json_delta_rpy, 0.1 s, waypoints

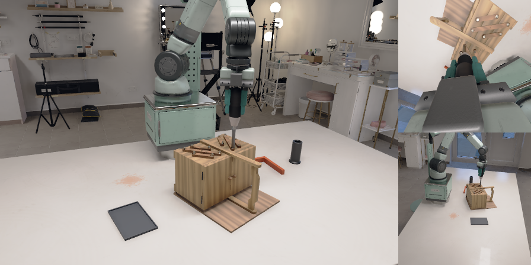R 389 51 296, 0 0 -100, -54 -84 0, 35. Camera 1160 -374 549, -87 35 -35, 37 93 2

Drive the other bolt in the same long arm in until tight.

{"arm": {"position": {"x": 0.0, "y": 0.0, "z": 2.0}, "rotation": {"roll": -0.2, "pitch": 0.2, "yaw": -0.6}, "grip": 0.00}}
